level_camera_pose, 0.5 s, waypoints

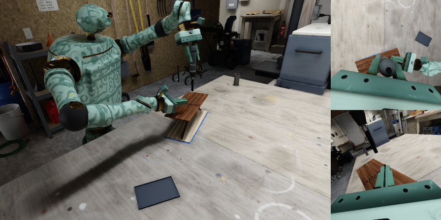R 63 417 830, 86 20 47, 45 11 -88, 2. L 112 227 867, 21 91 -34, -85 0 -53, 31. Base. Camera 601, -3 48 87, 100 6 0
R516604458586520547545511412002 L528557467521591466415500447031 B500500500

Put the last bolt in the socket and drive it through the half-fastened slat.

R525602466584516552553500415000 L528557467521591466415500447000
